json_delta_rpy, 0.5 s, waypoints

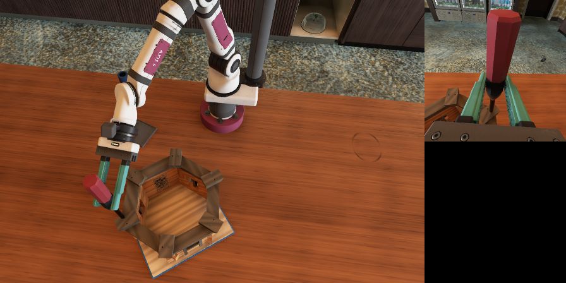R 509 -209 320, 90 -7 -44, -9 -100 -1, 30. Camera 707 46 936, -53 -6 -85, -12 99 0

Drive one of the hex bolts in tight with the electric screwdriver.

{"arm": {"position": {"x": 0.1, "y": -0.4, "z": -1.4}, "rotation": {"roll": 0.1, "pitch": -0.6, "yaw": 0.0}, "grip": 0.00}}
